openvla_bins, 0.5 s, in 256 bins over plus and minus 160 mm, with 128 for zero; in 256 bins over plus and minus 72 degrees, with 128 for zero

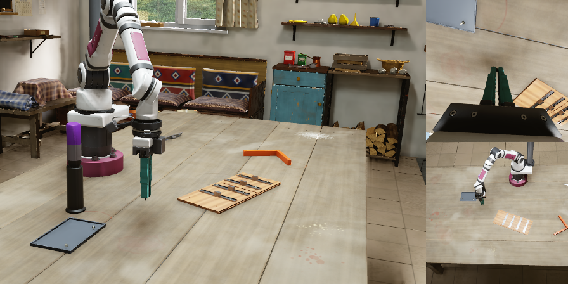R -158 117 1186, -4 97 24, 18 -23 96, 5. Camera 1242, 4 -97 -25

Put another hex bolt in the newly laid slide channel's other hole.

164 117 167 132 45 108 1
